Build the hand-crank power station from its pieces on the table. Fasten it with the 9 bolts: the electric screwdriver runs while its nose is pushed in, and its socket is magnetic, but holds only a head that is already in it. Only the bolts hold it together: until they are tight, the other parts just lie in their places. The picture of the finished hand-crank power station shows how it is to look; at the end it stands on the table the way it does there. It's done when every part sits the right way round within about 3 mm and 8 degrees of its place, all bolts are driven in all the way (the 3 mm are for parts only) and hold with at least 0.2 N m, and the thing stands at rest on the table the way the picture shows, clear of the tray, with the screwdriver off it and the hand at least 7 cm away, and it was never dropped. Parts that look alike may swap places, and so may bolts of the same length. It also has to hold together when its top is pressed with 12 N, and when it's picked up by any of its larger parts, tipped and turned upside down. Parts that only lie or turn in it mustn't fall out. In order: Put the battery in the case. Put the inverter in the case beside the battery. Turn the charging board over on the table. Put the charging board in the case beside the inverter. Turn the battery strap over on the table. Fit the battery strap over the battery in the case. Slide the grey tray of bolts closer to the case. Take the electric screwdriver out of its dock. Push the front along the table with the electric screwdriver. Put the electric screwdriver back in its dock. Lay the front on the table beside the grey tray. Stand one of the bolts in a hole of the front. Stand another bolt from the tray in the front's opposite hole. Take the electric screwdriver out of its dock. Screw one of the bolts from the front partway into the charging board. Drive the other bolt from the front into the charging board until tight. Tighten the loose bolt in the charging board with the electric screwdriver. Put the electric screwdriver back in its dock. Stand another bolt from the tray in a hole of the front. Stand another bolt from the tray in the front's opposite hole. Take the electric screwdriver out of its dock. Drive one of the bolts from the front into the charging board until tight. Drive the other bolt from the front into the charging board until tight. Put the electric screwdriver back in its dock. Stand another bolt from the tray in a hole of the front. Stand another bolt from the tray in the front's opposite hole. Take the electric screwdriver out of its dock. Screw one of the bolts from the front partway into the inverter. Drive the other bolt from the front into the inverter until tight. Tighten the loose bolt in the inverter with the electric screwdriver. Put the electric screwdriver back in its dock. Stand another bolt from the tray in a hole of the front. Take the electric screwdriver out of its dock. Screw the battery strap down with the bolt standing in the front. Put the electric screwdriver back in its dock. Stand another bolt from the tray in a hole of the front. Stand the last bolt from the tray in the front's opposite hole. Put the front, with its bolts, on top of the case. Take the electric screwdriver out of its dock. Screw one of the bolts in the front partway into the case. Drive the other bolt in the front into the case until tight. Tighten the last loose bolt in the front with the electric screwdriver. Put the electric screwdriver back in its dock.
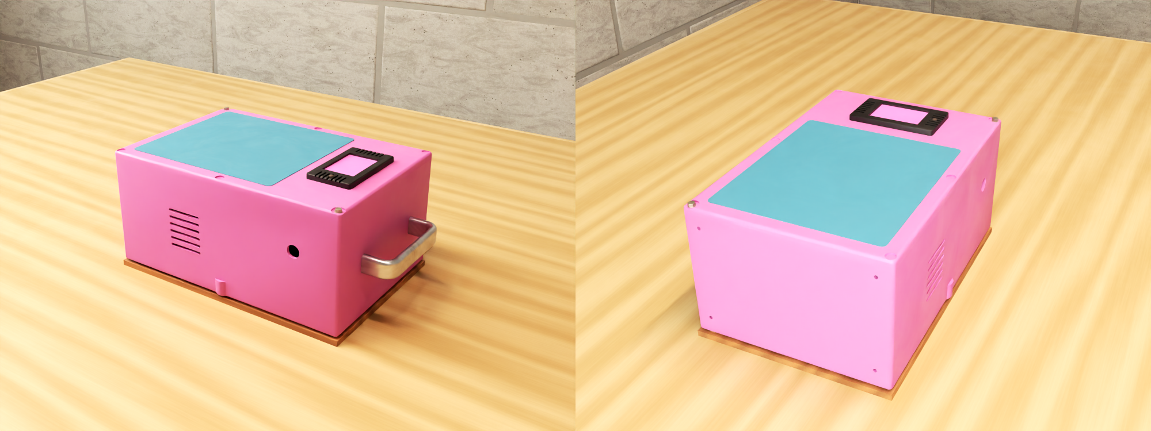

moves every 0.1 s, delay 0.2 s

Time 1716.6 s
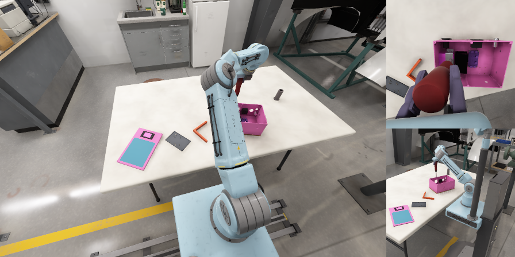C551 R572624437497594534600499509034e523569358

B500456500
B499450500
B499446500
B499441500
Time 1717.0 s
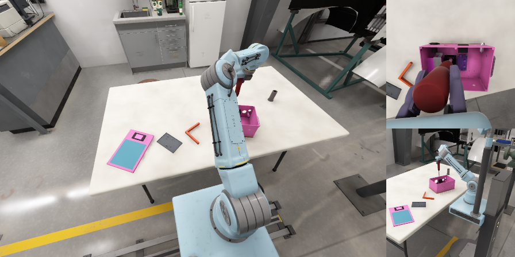C551 R572624437497594534600499509034e524569358

B499437500
B500434499
B499432499
B499430500
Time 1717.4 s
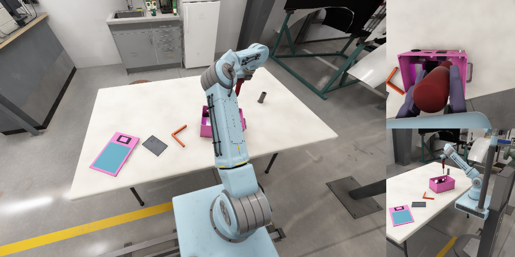C551 R572624437497594534600499509034e525569359

B500430500
B499431500
B499433500
B499434500
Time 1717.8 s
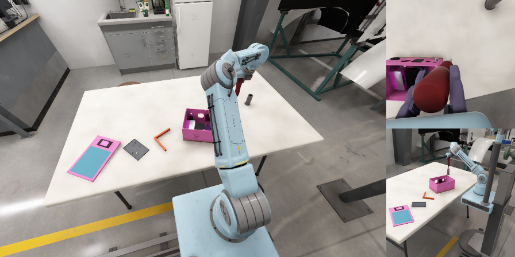C551 R572624437497594534600500509034e525569358

B499436500
B500440500
B499445500
B499450500
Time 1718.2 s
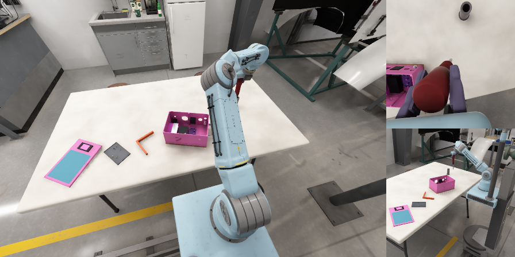C551 R572624437497594534600500509034e524569359

B500456500
B500462500
B499469499
B499476499
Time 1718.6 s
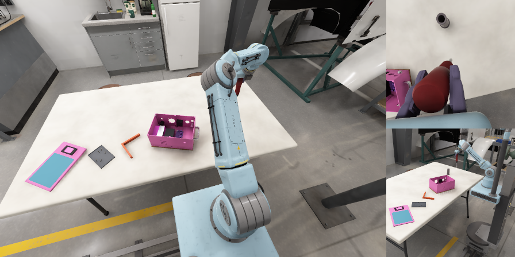C551 R572624437497594534600500509034e523569358

B500483500
B500491500
hold
R499498499
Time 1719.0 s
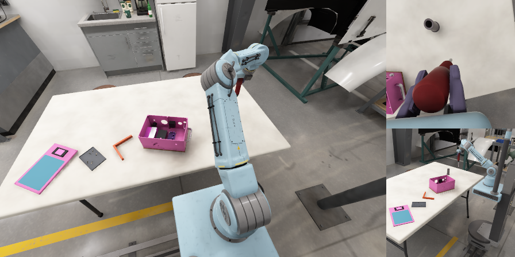C551 R572624437497594534600500509034e521569358

hold
hold
hold
hold
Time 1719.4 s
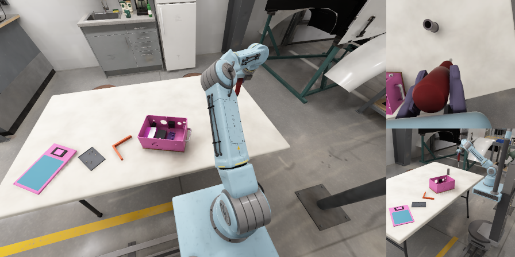C551 R572624437497594534600499509034e521569358

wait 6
R496501506
R491503513501500500500
R485506522503500500500
R481506528504500501500
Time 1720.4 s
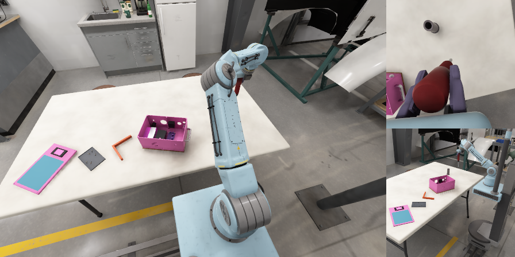C551 R570625441497594535600499509034e521571359

R477508534504500501500
R476509537504500501500
R476509536505500500500
R478509532504499500500
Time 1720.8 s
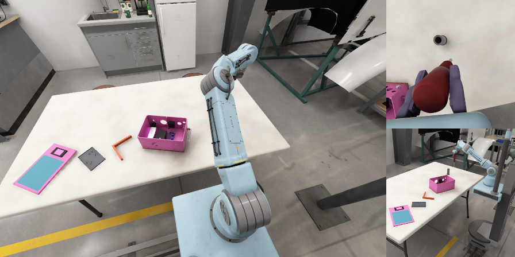C551 R561629454497592540600500509034e522580363

R484509523503499501500
R491510513502500501500
R496506506
hold
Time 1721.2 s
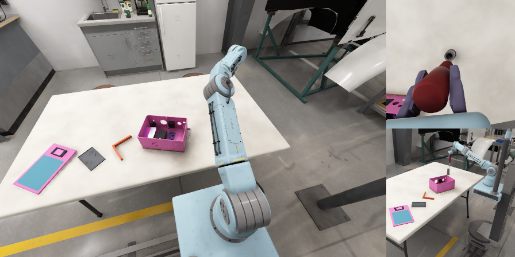C551 R554634465496590544600500510034e525588367

hold
hold
R499499500
hold
hold
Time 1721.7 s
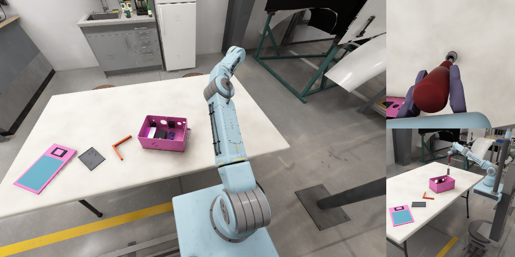C551 R554634465496590544600500510034e525589367

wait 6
R499504499
R498510499
R497515499
R499518500
R499521500
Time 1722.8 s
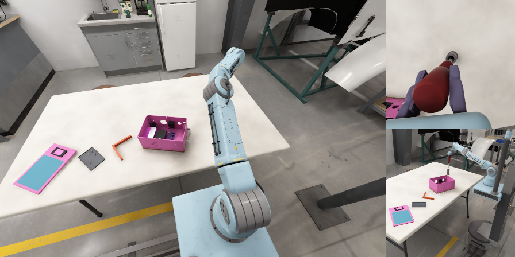C551 R553637465496590544600500510034e524590367

R500523499
R500524498e495513503
R500524499
R500522499
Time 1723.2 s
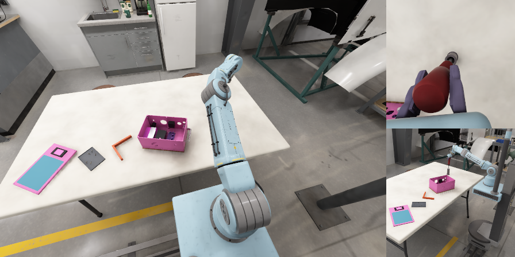C551 R553648465496590544600500510034e522595368

R500519499
R500511499
R500504499
hold
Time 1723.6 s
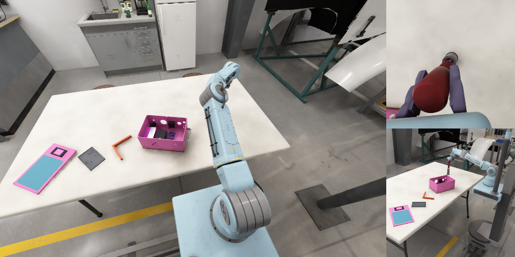C551 R553656465496590544600500510034e521598369

hold
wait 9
R500499500
R501499501
R501500501
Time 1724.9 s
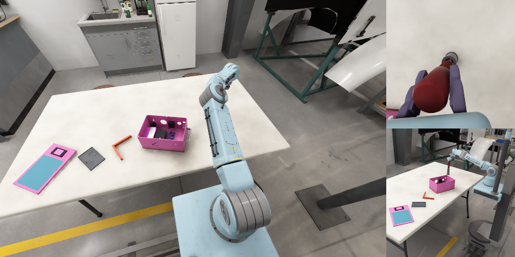C551 R553656465496590544600500510034e521598369

R500503501
R500504500
R500504500
R500503500
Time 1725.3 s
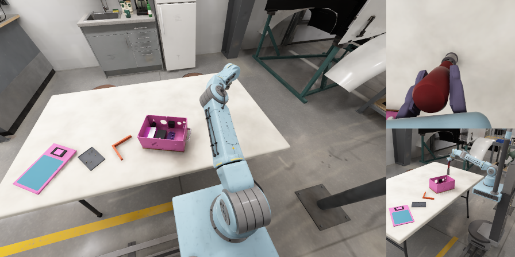C551 R553657465496590544600500510034e522600369

R500503500
R500502500
R500502499
R500503499
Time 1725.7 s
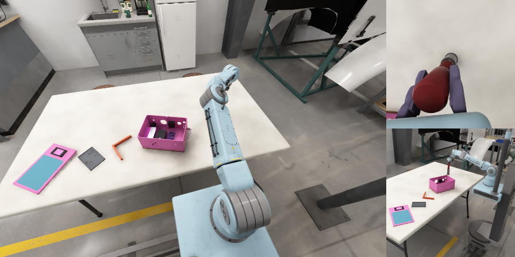C551 R553659465496590544600500510034e522600369

R500504499
R500498499
hold
hold
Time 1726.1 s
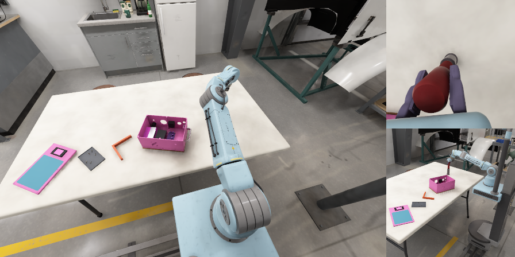C551 R553660465496589545600500510034e522600369

hold
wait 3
R500500500500500501514
hold
R500500499
